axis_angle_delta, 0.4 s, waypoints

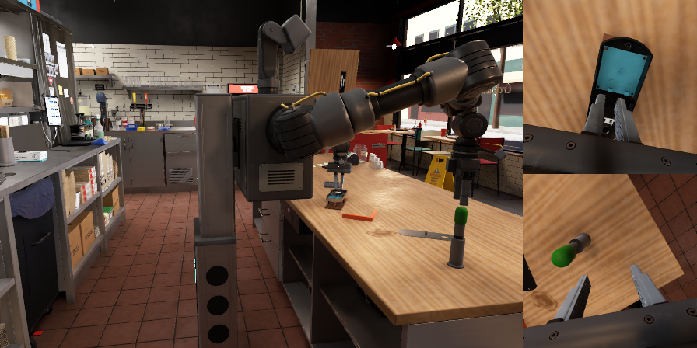R 579 -172 1003, 0 0 -100, -44 -90 0, 59. L 551 621 857, 0 0 -100, -85 53 0, 16. Base. Camera -178 -1043 1272, 19 96 -19, 98 -19 0

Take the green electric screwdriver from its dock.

right position: 5.7 5.5 -0.7; rotation: -0.07 -0.13 -0.99 4.1; gripper: 5.6
left position: 0.0 0.0 0.0; rotation: -0.93 -0.32 -0.19 0.1
base: 0.0 0.0 0.0
